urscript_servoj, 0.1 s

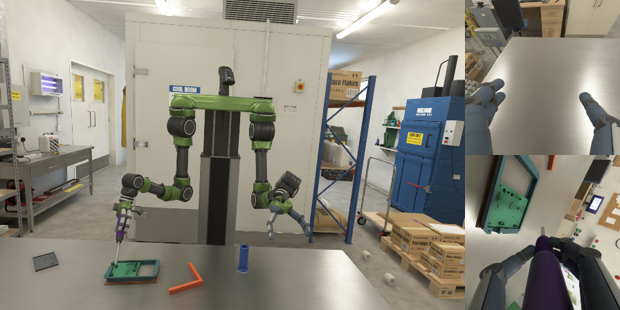R joints 35 -8 126 6 -91 -63, 498 -390 924, 85 20 -49, 34 51 79, 18, tips 0 -18 144, 12 16 146, -12 19 146. L joints 12 8 121 40 -86 73, 633 264 1013, 78 16 -60, 9 -99 -14, 118, tips 0 68 145, 12 -67 146, -12 -67 147. Torso joints 597. Base. Camera 1473 0 1433, -98 5 -17, 4 100 6
servoj([0.6150, -0.1348, 2.1959, 0.1055, -1.5819, -1.1057]) # right
rq_move(219) # right
set_thumb([0.000, -0.018, 0.144]) # right
set_index([0.012, 0.016, 0.146]) # right
set_middle([-0.012, 0.019, 0.146]) # right
servoj([0.2086, 0.1334, 2.1156, 0.6946, -1.4945, 1.2745]) # left
rq_move(16) # left
set_thumb([0.000, 0.068, 0.145]) # left
set_index([0.012, -0.067, 0.146]) # left
set_middle([-0.012, -0.067, 0.147]) # left
set_torso([0.597])
set_base([0.000, 0.000, 0.0000])

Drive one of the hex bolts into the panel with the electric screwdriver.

servoj([0.4990, -0.1115, 2.2254, -0.0355, -1.5851, -1.3416]) # right
rq_move(248) # right
set_thumb([0.000, 0.009, 0.130]) # right
set_index([0.012, -0.004, 0.137]) # right
set_middle([-0.012, -0.006, 0.135]) # right
rq_move(17) # left
set_index([0.012, -0.066, 0.146]) # left
set_middle([-0.012, -0.066, 0.146]) # left
set_base([0.000, 0.000, 0.0001])
